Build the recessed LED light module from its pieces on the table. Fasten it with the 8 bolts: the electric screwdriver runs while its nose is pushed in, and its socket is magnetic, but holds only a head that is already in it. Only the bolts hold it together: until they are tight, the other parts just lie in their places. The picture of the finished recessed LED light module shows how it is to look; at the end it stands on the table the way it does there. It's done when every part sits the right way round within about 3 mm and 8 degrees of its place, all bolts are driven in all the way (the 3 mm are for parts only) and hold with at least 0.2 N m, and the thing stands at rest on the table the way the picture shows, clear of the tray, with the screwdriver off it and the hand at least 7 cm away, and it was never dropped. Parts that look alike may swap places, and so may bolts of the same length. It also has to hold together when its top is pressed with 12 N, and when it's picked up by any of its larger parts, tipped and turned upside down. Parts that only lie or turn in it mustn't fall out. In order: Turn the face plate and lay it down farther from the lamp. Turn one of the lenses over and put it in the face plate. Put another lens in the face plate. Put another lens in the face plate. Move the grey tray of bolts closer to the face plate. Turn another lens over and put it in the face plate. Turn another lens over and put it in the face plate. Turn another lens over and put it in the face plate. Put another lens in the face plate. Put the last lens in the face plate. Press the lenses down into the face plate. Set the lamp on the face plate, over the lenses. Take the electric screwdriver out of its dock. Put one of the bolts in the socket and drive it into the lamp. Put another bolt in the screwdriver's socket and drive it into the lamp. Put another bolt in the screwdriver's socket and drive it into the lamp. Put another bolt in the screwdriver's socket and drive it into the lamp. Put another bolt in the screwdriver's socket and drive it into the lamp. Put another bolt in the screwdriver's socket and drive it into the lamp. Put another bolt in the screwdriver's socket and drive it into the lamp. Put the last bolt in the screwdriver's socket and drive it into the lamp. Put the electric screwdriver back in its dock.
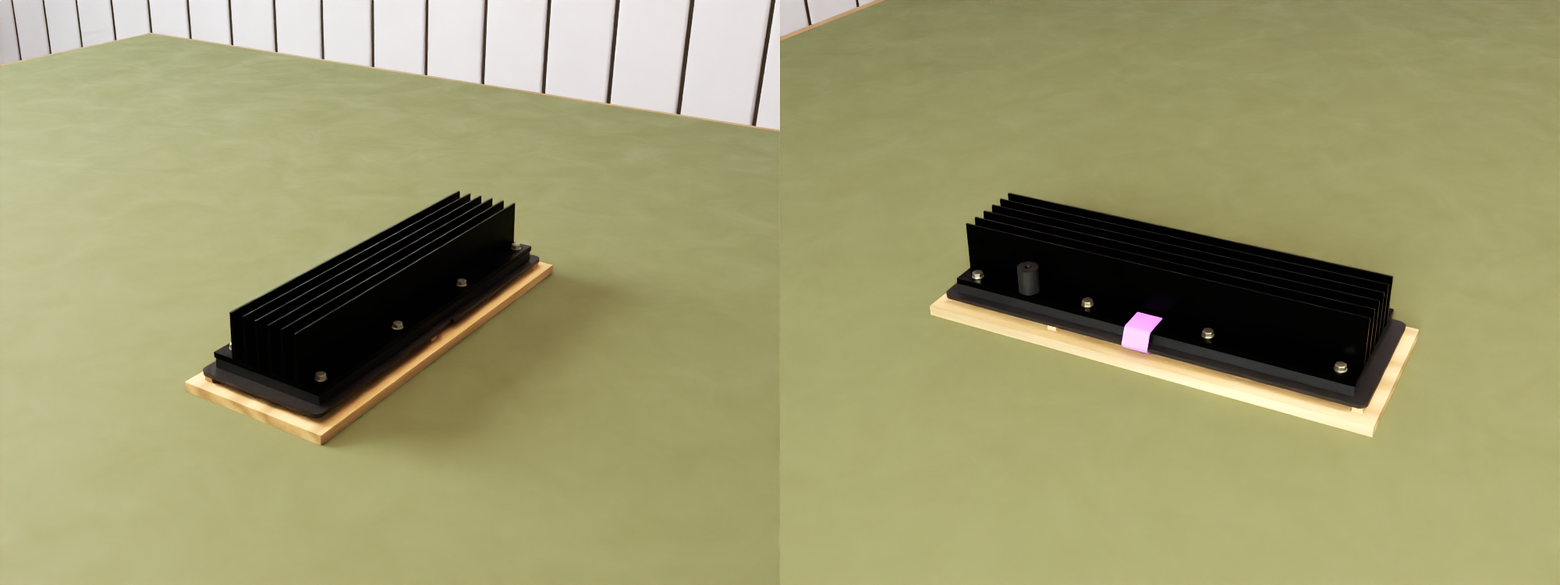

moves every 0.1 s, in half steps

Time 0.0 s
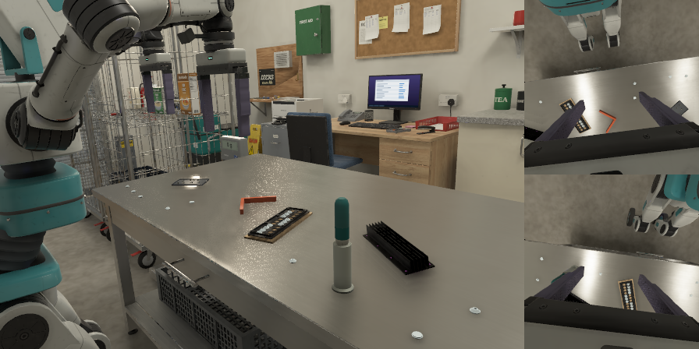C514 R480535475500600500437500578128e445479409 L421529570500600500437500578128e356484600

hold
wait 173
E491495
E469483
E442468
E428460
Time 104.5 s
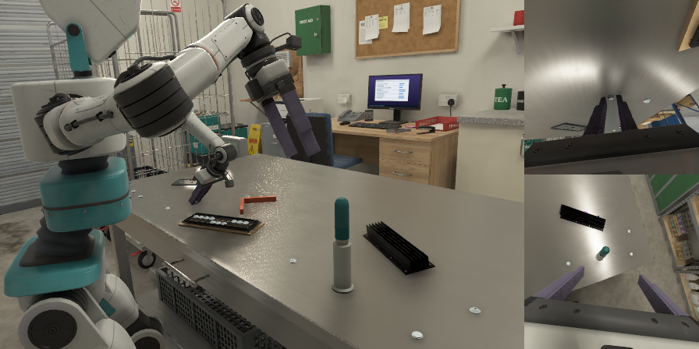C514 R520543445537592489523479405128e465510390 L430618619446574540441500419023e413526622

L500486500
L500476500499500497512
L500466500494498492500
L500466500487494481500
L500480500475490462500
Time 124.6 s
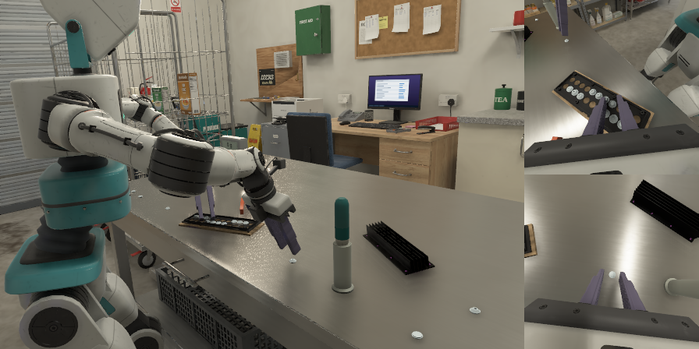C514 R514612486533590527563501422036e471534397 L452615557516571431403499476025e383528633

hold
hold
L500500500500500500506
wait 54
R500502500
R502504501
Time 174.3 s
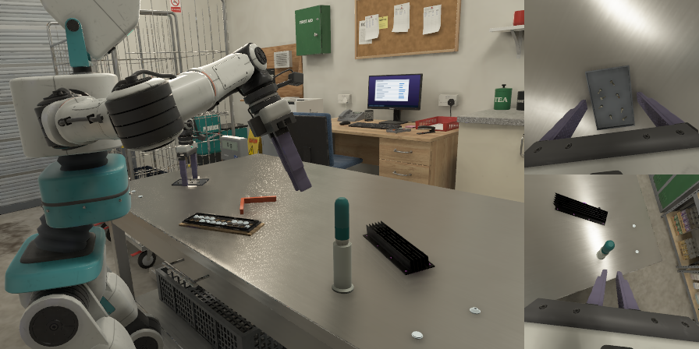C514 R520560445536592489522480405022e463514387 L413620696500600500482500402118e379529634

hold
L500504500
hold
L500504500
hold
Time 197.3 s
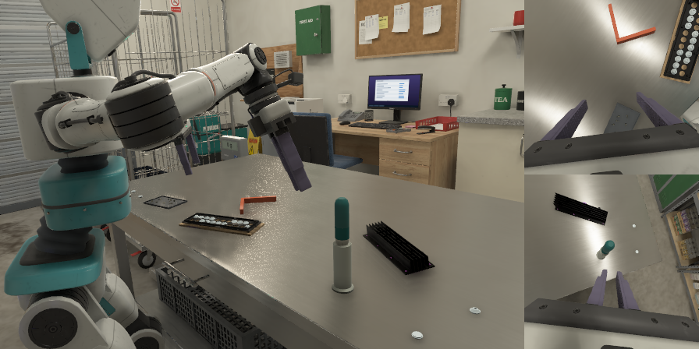C514 R520560445536592489522480405022e463514387 L434585623519598511495512401116e348521631

L570438498508470490500
L568438497508470490500
L566438497508470490500e581484510
L564440496507470492500
L556448495506474494500
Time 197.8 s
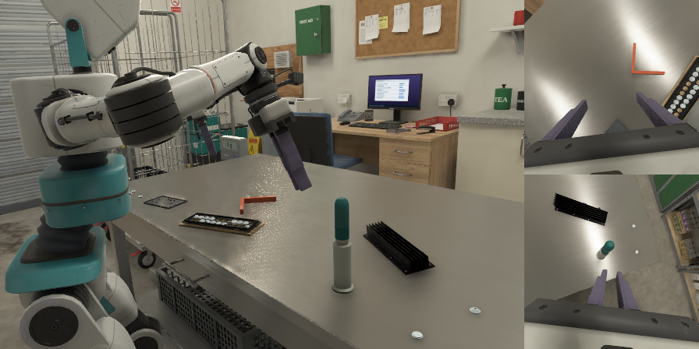C514 R520560445536592489522479405022e463513387 L453568622522595524525518405116e370518635

L545460498508480494500
L534468499506486496500e544484495
L523478499503490497500
L513488500503494499500
L504496499
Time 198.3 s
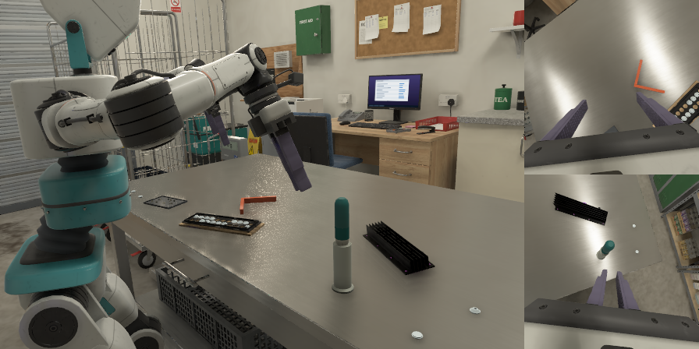C514 R520560445536592489522480405022e463513387 L461560621522593531538521410116e382515634

hold
hold
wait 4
B500500501
R503500505 L497500503500498500500 B500500507
R507500517500496500500 L486500510500496500500 B500500518
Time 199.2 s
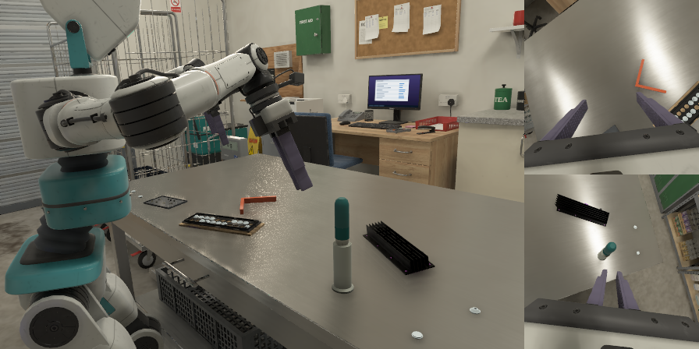C514 R521561448536593489524480405022e464513388 L459560623521593532541521411116e380515634

R511500535500492500500 L470500521501494498500 B500500532
R512498549500490500500 L456502527500490500500 B500500544
R511498554500490500500 L451502526500490500500 B500500554
R511500550500490500500 L454500521500490500500 B500500562
R505500545501492498500 L459498516500492500500 B500500568
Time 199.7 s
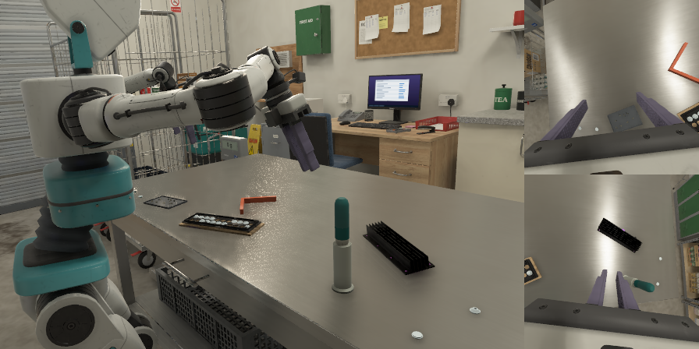C514 R529561490538593500550480416022e487512414 L419560641512592537564521426116e345516631

R501500535501494498500 L465500510500494500500 B500500572
R500500523500496500500 L475500506500494500500 B500500573
R498500513500496500500 L487500501 B500500572
R499500502 L498500499 B500500568
R502500491501502499500 L508500500499502501500 B500500562
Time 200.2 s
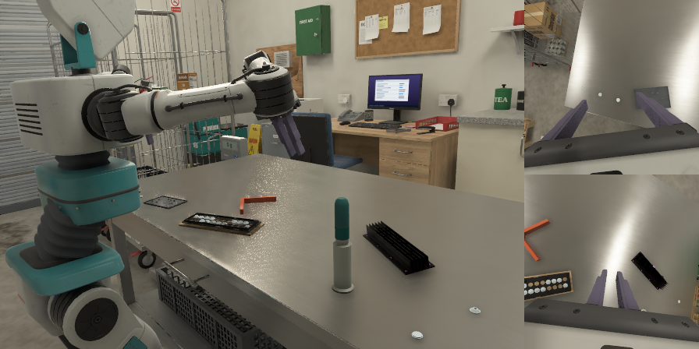C514 R523560536536593512573480435022e506512452 L374560647500592538583521449116e304517614

R506500480500506500500 L523500500499504501500 B500500553
R510500469500506500500 L533500500500506500500 B500500543
R515500459500508500500 L541500502500508500500 B500500531
R516500452500508500500 L549498504500508500500 B500500518
R516500448500510500500 L555498503501510502500
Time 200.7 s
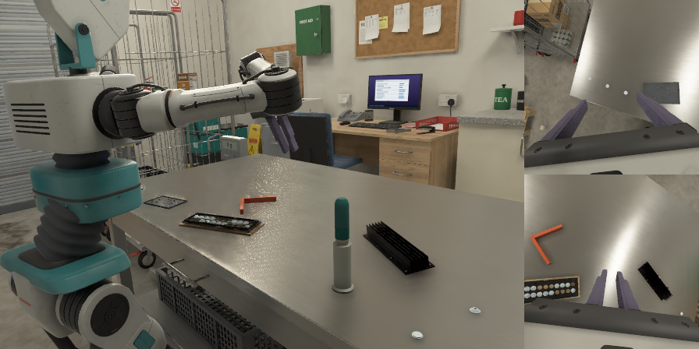C514 R521560545535593514577479440022e511513463 L365560646498593538586521454116e295516607

R517500450500510500500 L554500502501510502500
R511500462500508500500 L540500500500508500500
R505500479 L521500502
R502500493500502500500
L501500502
R500500500
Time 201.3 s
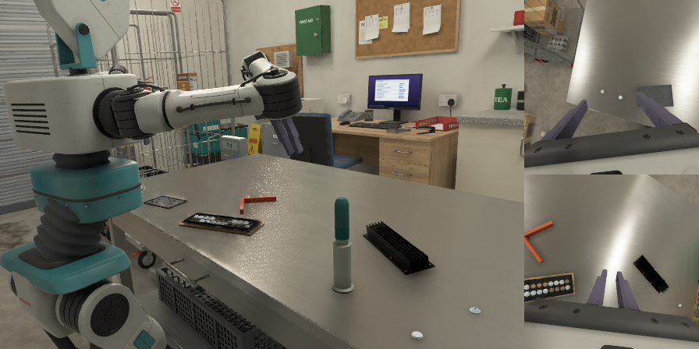C514 R523560536536592512573480435022e510514456 L374560647500593538584521449116e302516611

hold
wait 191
L500502500
L500510500499498498500
L497524500500496497500
L496546501501490494500
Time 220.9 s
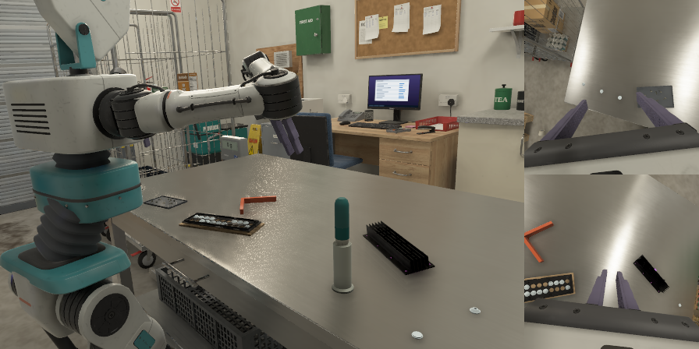C514 R523560536536592512573480435022e510514456 L373563647500593538585520451116e301517611

L496564501500486493500
L496582505500482490500
L498594507500480487460
L495598504500478487460
L491596502503478488460
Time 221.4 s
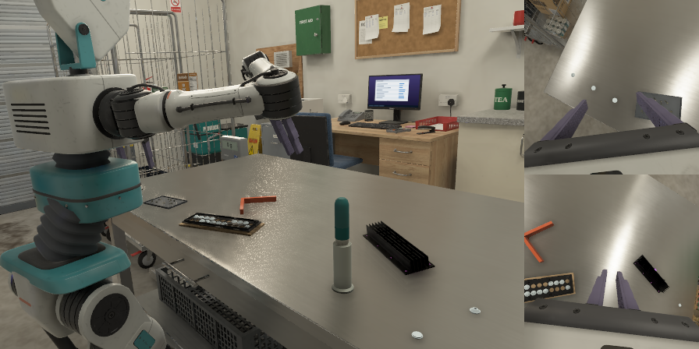C514 R523560536536592512573480435022e510514456 L372588648502592538594511469116e297524608

L491594502503480488500
L491590502503480488460
L491576502503480490460e498514497
L493562500503484490466
L497542500502488493500
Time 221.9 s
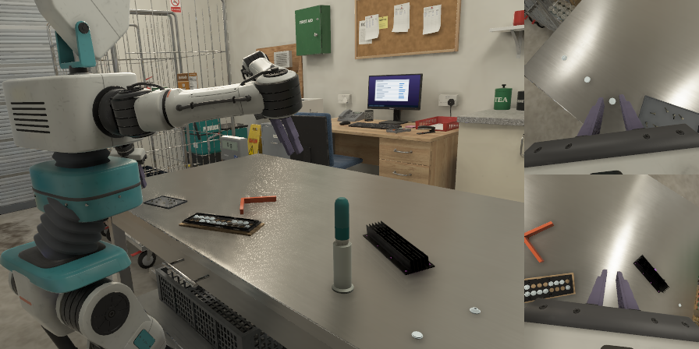C514 R523560536536592512573480435022e510514456 L370610648504591541599502486036e296529607

L497524500502492496500
L497510500500496497500
hold
hold
hold
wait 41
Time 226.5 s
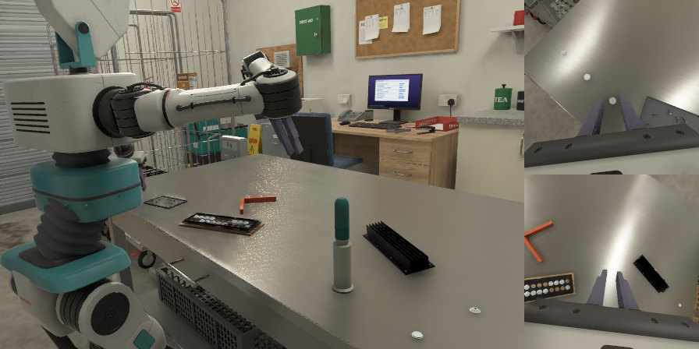C514 R523560536536592512573480435022e510514456 L370612648504591542599500489036e295530607

L501500502500506500500
L503500500498514501500
L503502500494530502500
L506502501491548502500
L506502501490564503500
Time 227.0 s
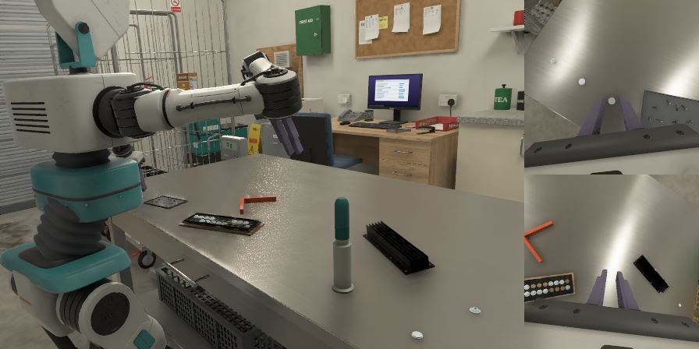C514 R523560536536592512573480435022e510514456 L370612648512592536594501467036e293529605

L506504501489574506500
L507504500492580506500
L509504498495582504503
L504504499502580496500
L502504496508576487500
